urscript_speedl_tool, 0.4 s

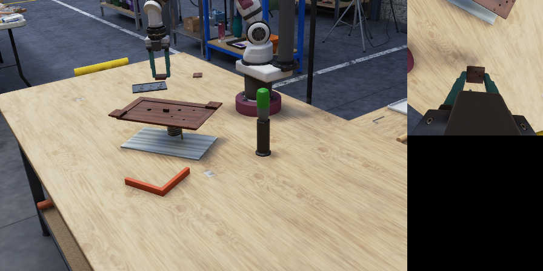R -185 517 1545, 1 100 1, -100 0 8, 41. Camera 667, -3 45 89, 100 6 0

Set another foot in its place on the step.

speedl(in_tool([0.165, 0.054, -0.014, -0.01, 0.00, -1.36]), a=5)
rq_move(155)
